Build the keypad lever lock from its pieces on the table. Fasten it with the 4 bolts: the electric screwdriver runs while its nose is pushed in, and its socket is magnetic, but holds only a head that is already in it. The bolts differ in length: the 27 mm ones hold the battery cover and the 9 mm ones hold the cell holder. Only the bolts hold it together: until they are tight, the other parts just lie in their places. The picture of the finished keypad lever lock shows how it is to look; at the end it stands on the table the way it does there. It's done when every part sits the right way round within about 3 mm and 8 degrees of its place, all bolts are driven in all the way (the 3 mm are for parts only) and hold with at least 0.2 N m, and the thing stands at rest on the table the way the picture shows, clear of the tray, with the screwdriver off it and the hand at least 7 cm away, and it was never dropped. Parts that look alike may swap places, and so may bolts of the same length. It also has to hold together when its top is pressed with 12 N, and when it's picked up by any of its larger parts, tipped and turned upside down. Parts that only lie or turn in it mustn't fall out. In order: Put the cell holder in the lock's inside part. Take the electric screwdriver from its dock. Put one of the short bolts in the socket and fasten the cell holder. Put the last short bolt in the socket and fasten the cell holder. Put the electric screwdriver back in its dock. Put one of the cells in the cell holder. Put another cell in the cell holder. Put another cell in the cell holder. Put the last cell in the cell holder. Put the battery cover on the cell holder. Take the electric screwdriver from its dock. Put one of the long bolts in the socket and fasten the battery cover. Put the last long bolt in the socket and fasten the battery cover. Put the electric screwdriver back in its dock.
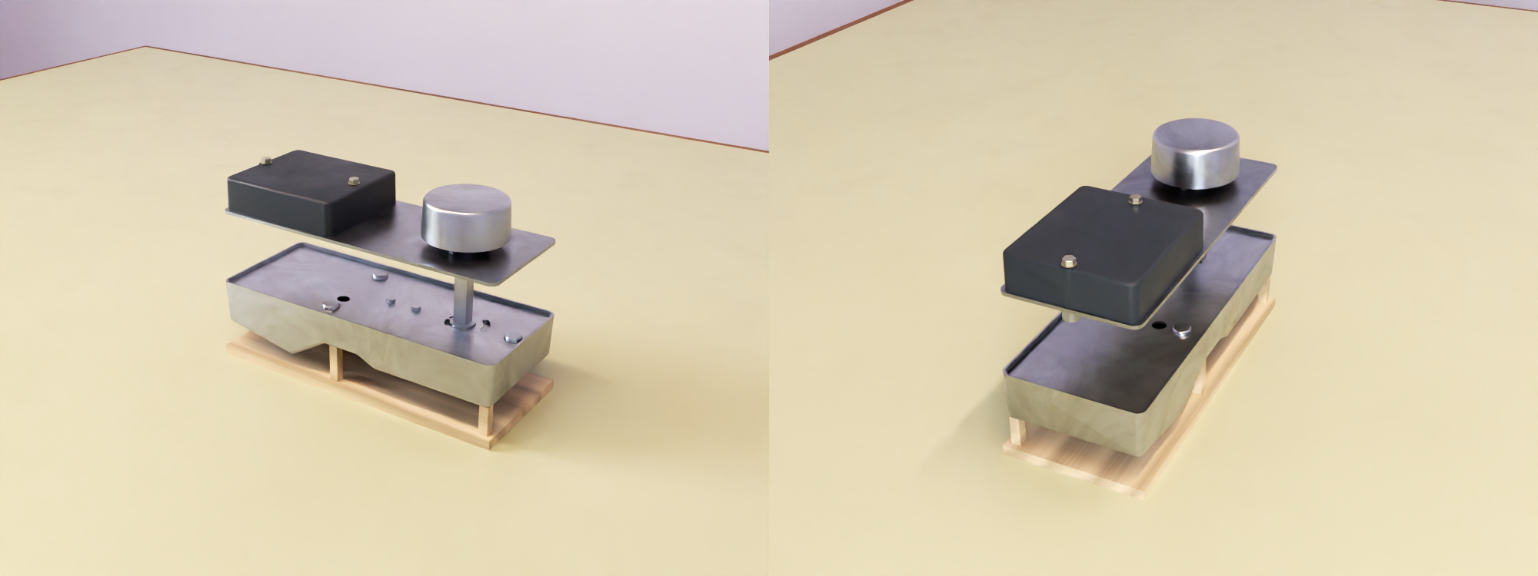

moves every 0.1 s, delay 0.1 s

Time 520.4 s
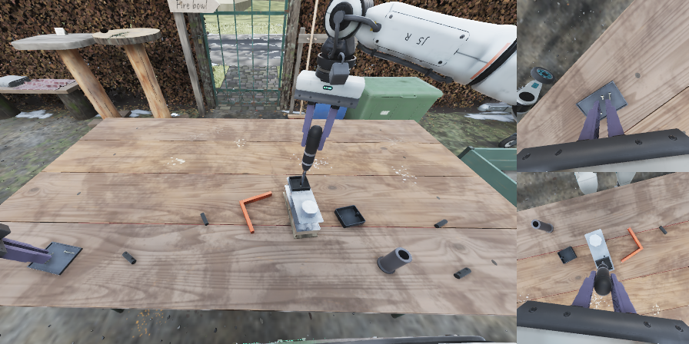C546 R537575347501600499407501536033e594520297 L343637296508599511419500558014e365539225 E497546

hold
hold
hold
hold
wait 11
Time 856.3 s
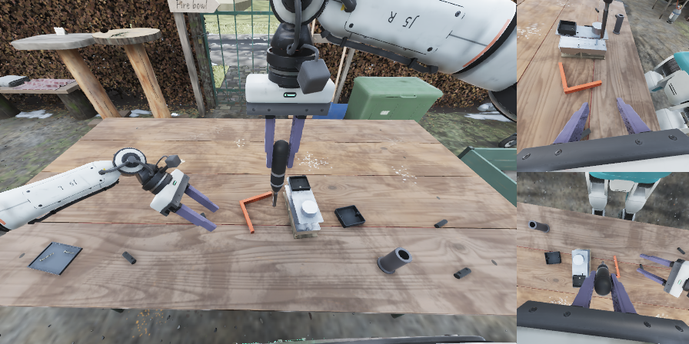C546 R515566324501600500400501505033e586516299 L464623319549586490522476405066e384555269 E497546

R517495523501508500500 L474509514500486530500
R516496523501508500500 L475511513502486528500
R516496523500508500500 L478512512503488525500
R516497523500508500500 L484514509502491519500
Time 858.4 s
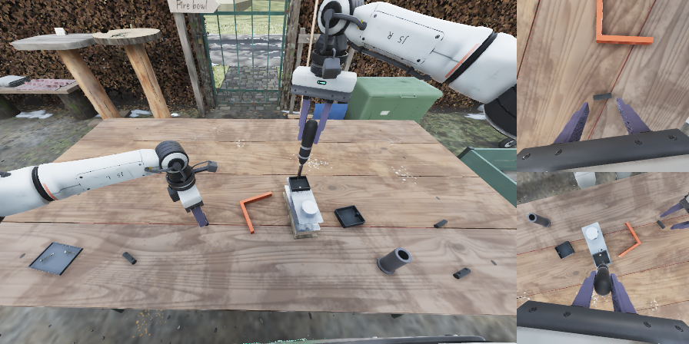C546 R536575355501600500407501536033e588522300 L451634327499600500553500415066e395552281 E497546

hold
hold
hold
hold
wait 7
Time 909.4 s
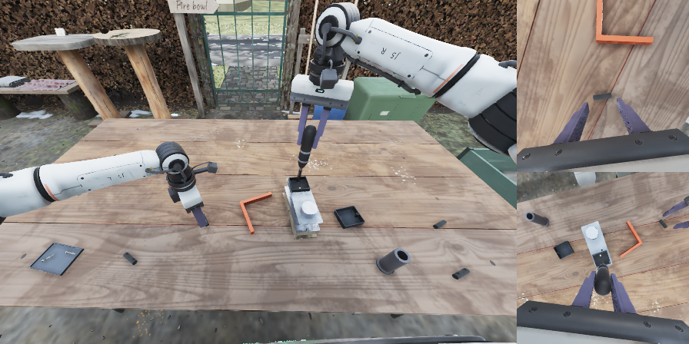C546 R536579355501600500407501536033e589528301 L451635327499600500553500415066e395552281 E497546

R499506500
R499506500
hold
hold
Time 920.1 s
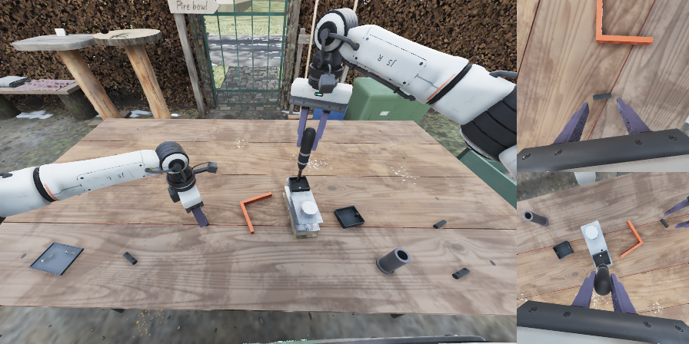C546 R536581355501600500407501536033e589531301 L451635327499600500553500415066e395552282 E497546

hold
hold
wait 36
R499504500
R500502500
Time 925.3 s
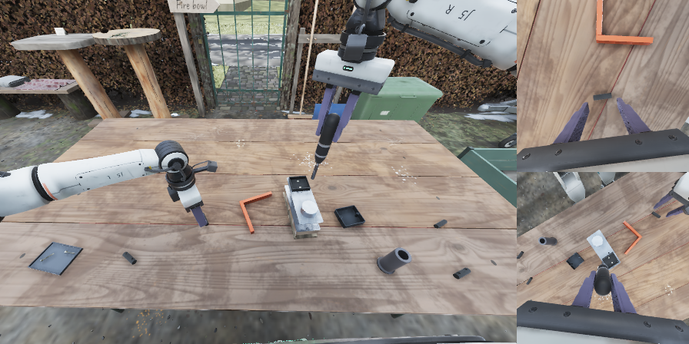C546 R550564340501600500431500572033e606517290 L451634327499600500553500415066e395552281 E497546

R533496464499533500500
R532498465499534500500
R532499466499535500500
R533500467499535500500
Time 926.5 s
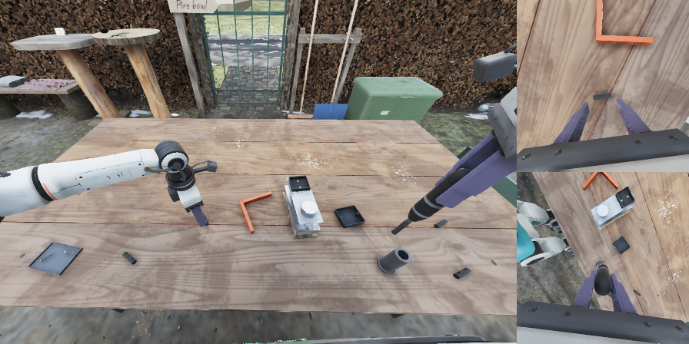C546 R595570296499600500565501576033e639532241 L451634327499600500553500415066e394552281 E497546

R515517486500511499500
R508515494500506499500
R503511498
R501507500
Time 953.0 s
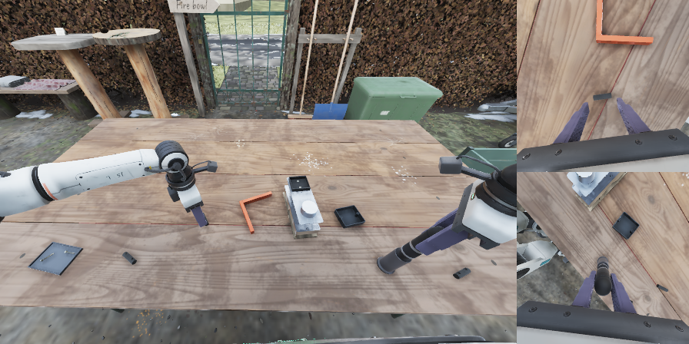C546 R600602292499600500572501569056e640538228 L451634327499600500553500415066e394552281 E497546

hold
hold
R499500501
R497498502
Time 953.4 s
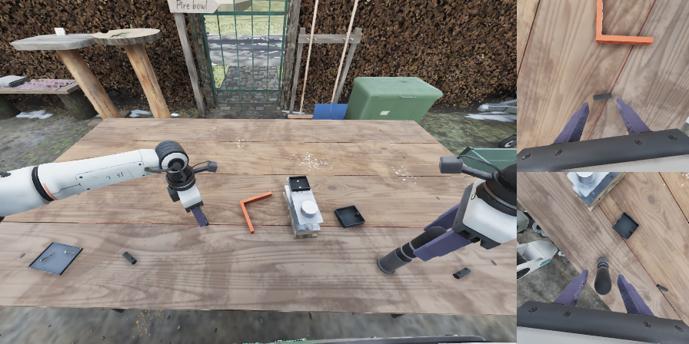C546 R600602292499600500572501569070e640538228 L451634327499600500553500415066e395552281 E497546

R495496505
R490494511
R486491517
R484487522
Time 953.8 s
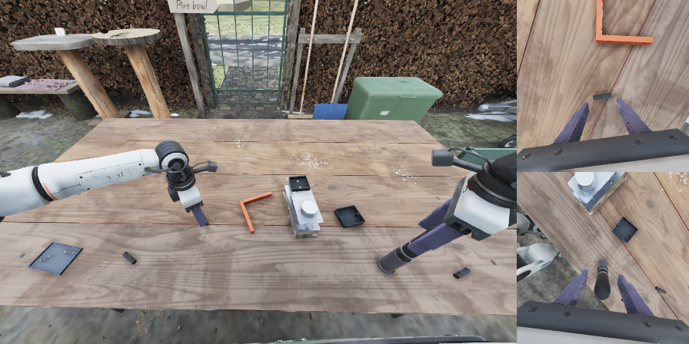C546 R595599298499600500572501569070e640536236 L451634327499600500553500415066e394552281 E497546

R487486524500501500500
R499490524500502500500
R513495523500502500496
R529501519500503500500
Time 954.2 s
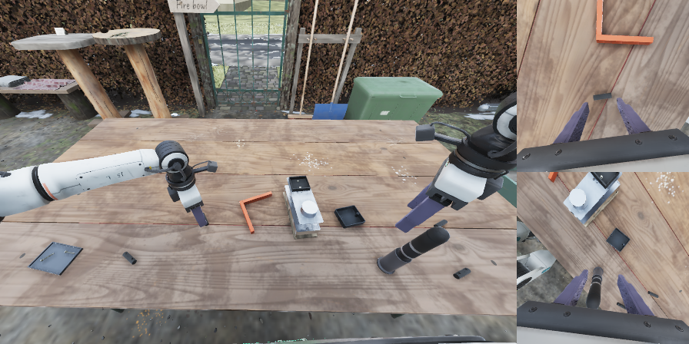C546 R597595309499600499574501567070e638534246 L451634327499600500553500415066e395552281 E497546

R541507516500504500500
R546511515501505500506
R547514515501506499500
R548515514500506499500
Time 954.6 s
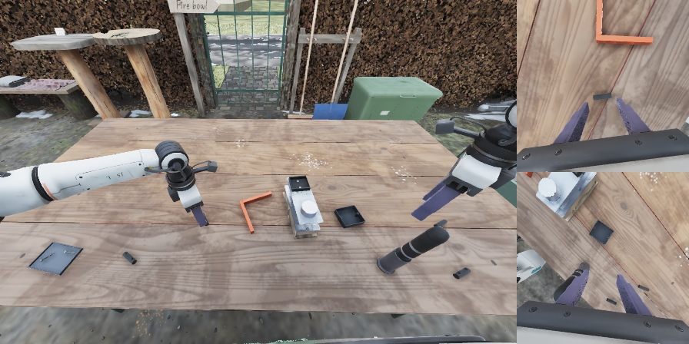C546 R617600315499600499580502560066e639536243 L451634327499600500553500415066e394552281 E497546

R547515512500506499500
R547516510501507499500
R547517509501507499500
R547519509500506499500e499497507
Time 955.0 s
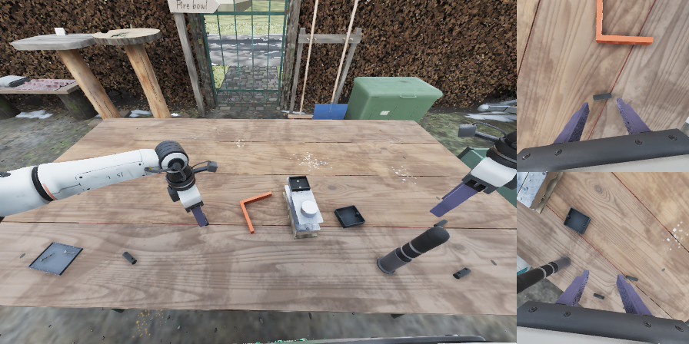C546 R638608319498600499585502552066e639536243 L451634327499600500553500415066e394552281 E497546

R546520510500506499500
R545523510501506499500
R542528509501506499500
R536531508501505499500e493503522
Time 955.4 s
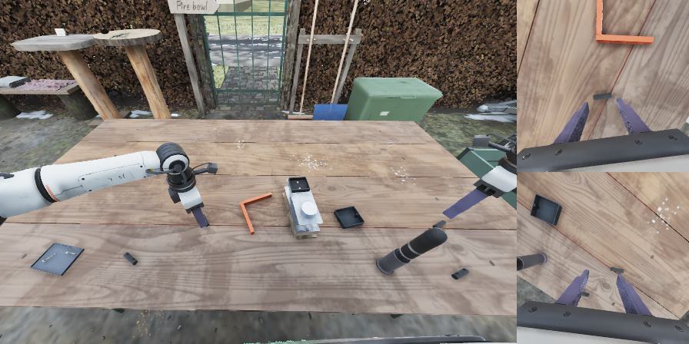C546 R654618321498600499590502544066e635538248 L450635325499600500553500415066e393552280 E497546

R529533506500504499500 Le499503500
R520533504e493508519
R512530503501502499500
R507519503
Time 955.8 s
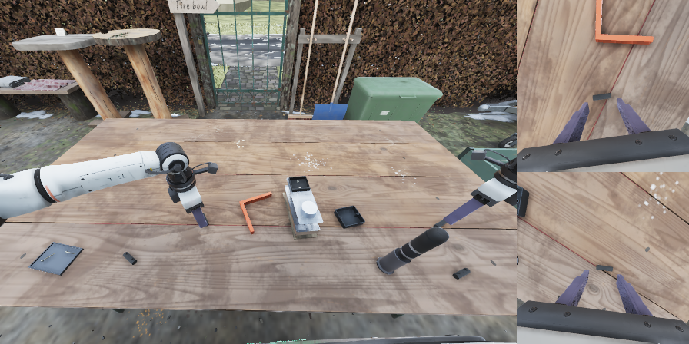C546 R666632325499600499592502540066e634541259 L451635327499600500553500415066e394553281 E497546

R502515499
R500509500
R500505500
R500502500
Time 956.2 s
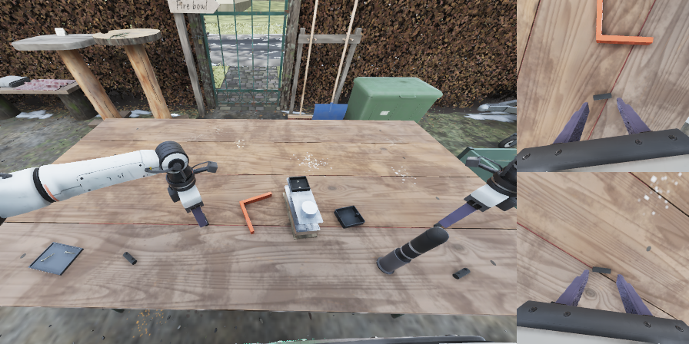C546 R666636325499600499592501540066e633542261 L451635327499600500553500415066e395553281 E497546

hold
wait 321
R500501500501500501500
R500503500505500502500
R499506500510499504494
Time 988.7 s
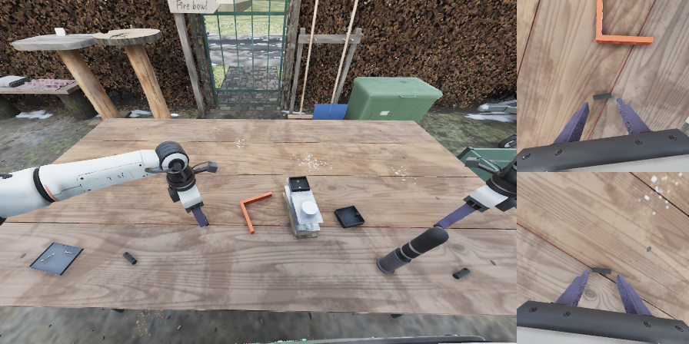C546 R666637325498600503592501540066e634542259 L451635327499600500553500415066e395553281 E497546

R497508500515499507500
R496509500515499507500
R497509500510499504504
R498508501504500502500
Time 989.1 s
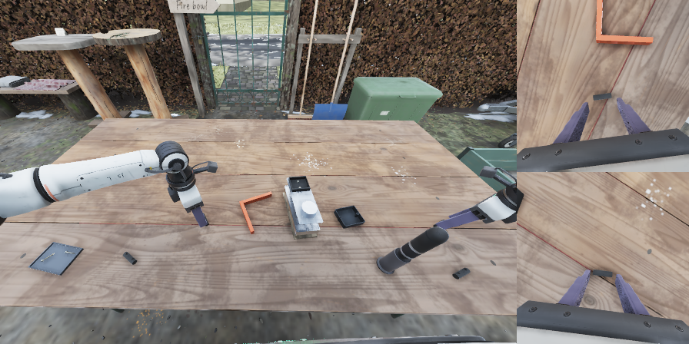C546 R665641325489597522591501542060e637543249 L451635327499600500553500415066e395553281 E497546

R499507502
R500505502
R500503500
R500501500500500500485
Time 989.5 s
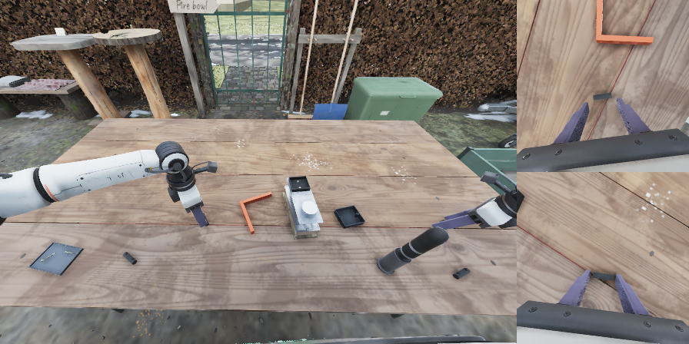C546 R665643325488597522591501542060e637544251 L451635327499600500553500415066e395553281 E497546

hold
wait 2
R501500500500500500495
hold
hold
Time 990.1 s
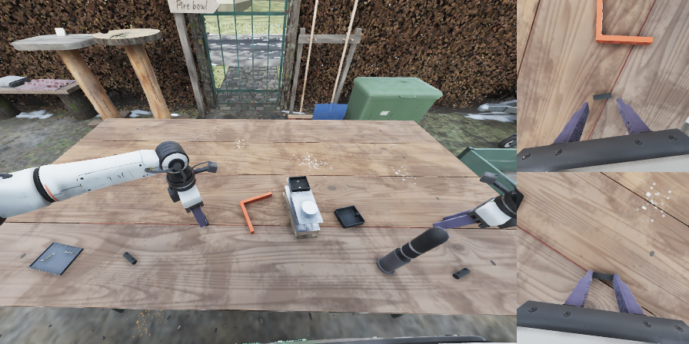C546 R665643325488597522591501542048e637544251 L451635327499600500553500415066e395553281 E497546

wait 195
R500498499
R500494499
R499488500
R495483501500501500500
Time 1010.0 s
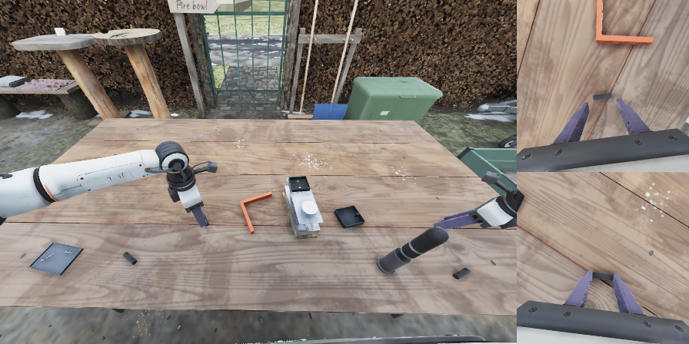C546 R665640325488597522591501542048e637543249 L451635327499600500553500415066e395553281 E497546

R488478503500504500500
R479475505499508500500
R470475506498511500500
R463478507497514501500
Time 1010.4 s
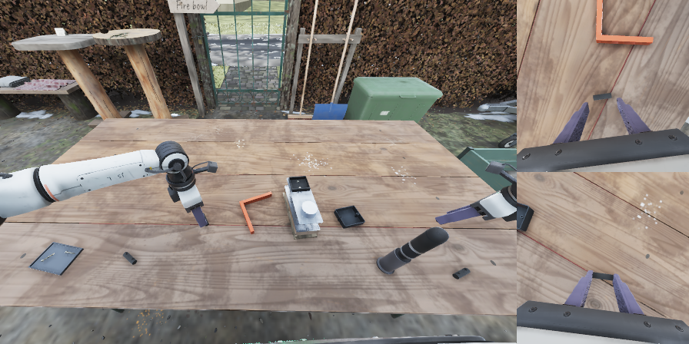C546 R656630327492597522595501531048e639539243 L451635327499600500553500415066e395553281 E497546

R458482509497517502500
R456485511497519502500
R455485511497520501500
R454485510497522502500
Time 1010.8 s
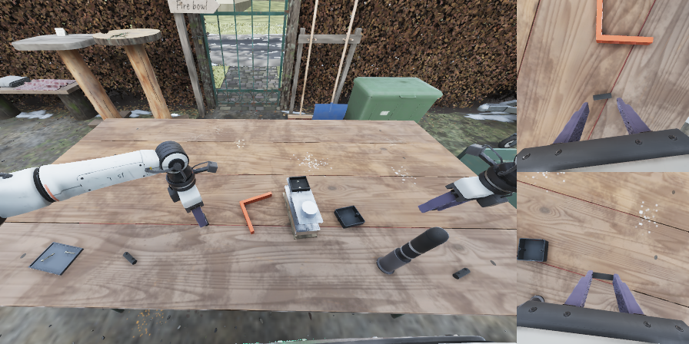C546 R639623330496598520600503507048e639538244 L451635327499600500553500415066e395553281 E497546

R454487509497524503500
R454489509497524503500
R454490511497524503500e492495527
R454490511497525503500
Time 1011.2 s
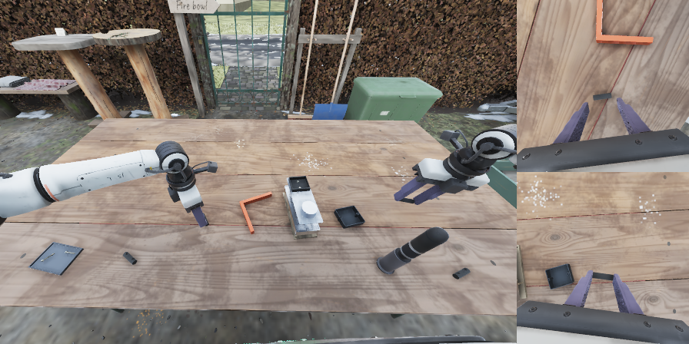C546 R619617334499598517596506471048e636538253 L451635327499600500553500415066e395552281 E497546

R453489509497525503500
R454489508498525504500e487496528
R453489509498525504500 Le499502501
R453491510498525504500e483495531
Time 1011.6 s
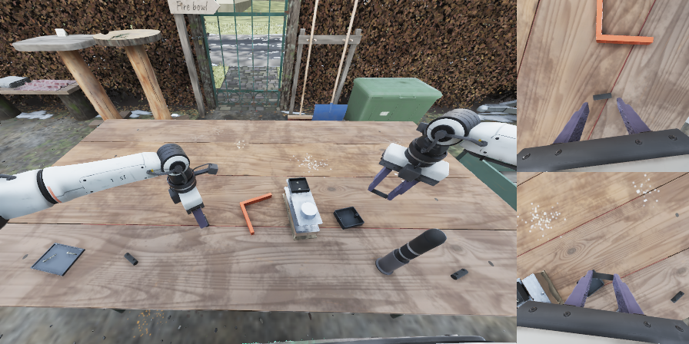C546 R596613336500599514577508437048e629538264 L450636325499600500553500415066e393553280 E497546

R453490510499524504500
R453488510500523504500
R452491511499522504500e476496529
R451492514500521504500 Le498503501
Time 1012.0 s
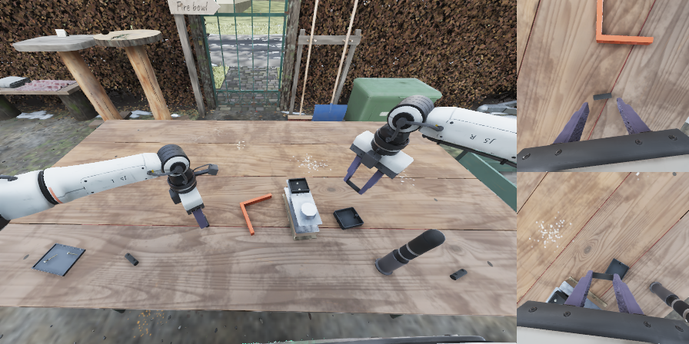C546 R572609340499599512545511411048e619536277 L450637325499600499553500415066e393553280 E497546

R451496513501520503500e471496529
R453499512501518503500 Le497505501
R457500511501515503500e471497523
R465506508500511502500 Le498503502
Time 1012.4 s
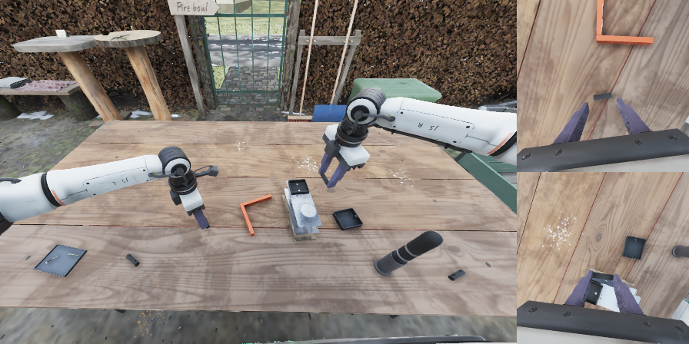C546 R553610344499599513521512403048e607538288 L450639324499600500553500415066e394555278 E497546

R474508507501508502500e481501513
R484513503500505501500
R493509502
R499511500
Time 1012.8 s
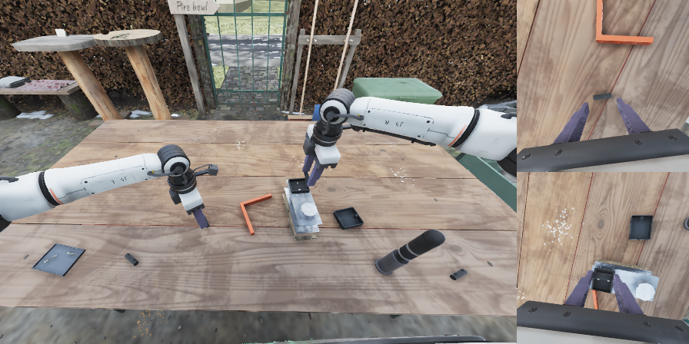C546 R543613347498599513511513401048e600537293 L450637325499600500553500415066e393554280 E497546

R501507500
hold
R500501499
R500501500500501500500
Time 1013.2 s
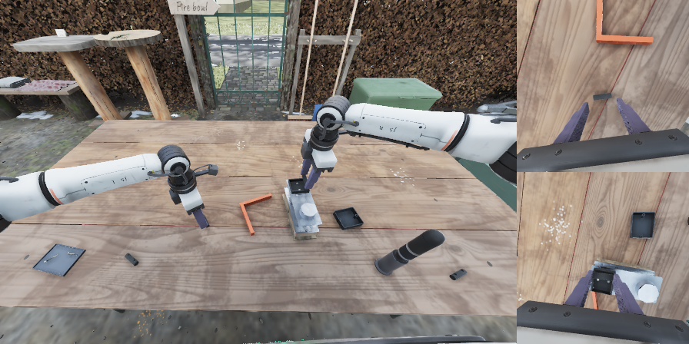C546 R543615347498599513511513401048e600538293 L450637325499600500553500415066e393554280 E497546

hold
hold
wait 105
R500500500501500500500
R500501500
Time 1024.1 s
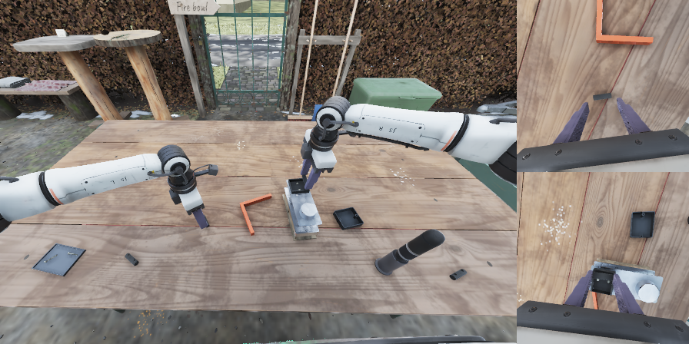C546 R543615348498599514510514401048e600538293 L450637325499600500553500415066e393554280 E497546

R500503499501500500500
R500504498501500500500
R500504498
R500503499499500500500
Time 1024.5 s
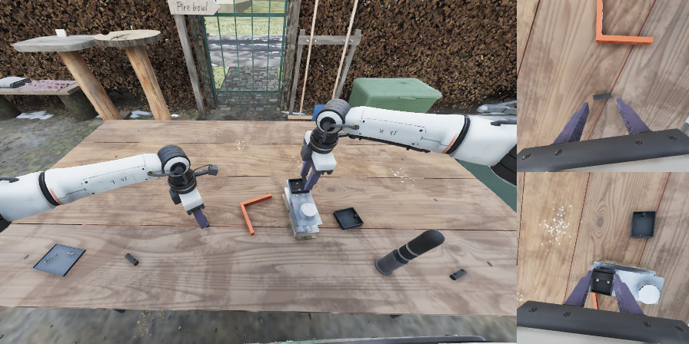C546 R543617347498599515510515402048e601539293 L450637325499600500553500415066e393554280 E497546

R500502500497500500500
R500502500495500499500
R500502500493500499500
R500501500493500499500
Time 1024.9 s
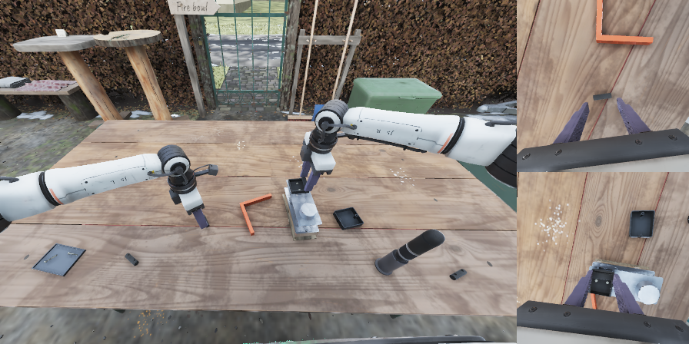C546 R543618347499600507510507401048e598540294 L450637325499600500553500415066e393554280 E497546

R500502500495500499500
R500503500497500500500
R500504500
R500505500
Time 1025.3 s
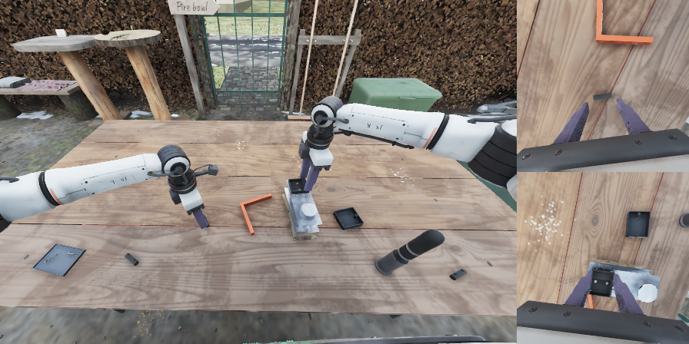C546 R543619347499600502510502400048e595541296 L450637325499600500553500415066e393554280 E497546

R500504500
R500503500
R500504500
hold
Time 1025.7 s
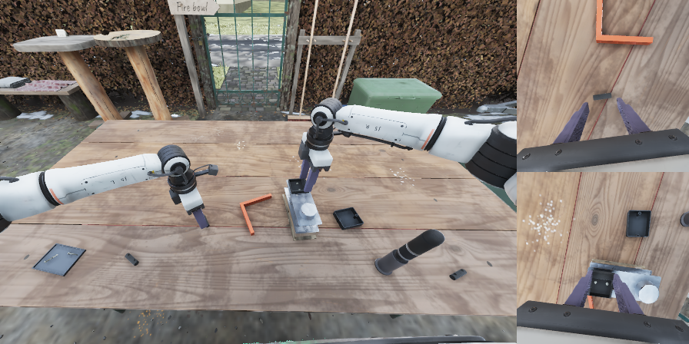C546 R543619347500600501510501400048e595541296 L450637325499600500553500415066e393554280 E497546

hold
hold
R500500500
hold
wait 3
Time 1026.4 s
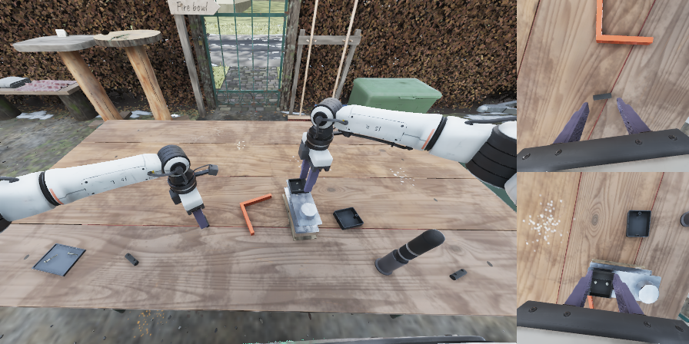C546 R543619347500600502510502400048e595541296 L450637325499600500553500415066e393554280 E497546

hold
hold
hold
hold
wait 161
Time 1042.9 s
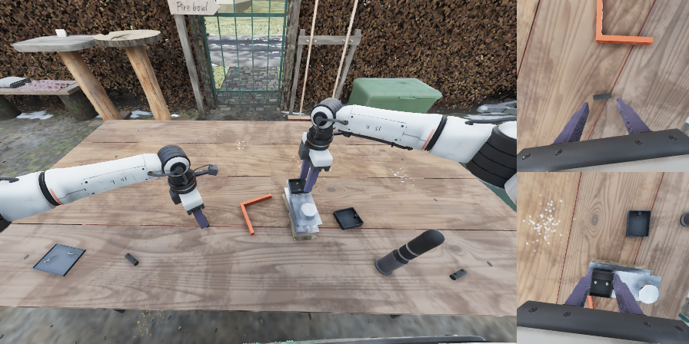C546 R543619347500600502510502400048e595541296 L450637325499600500553500415066e393554280 E497546

hold
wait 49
R500501500499500500514
R501501500499500500508
hold
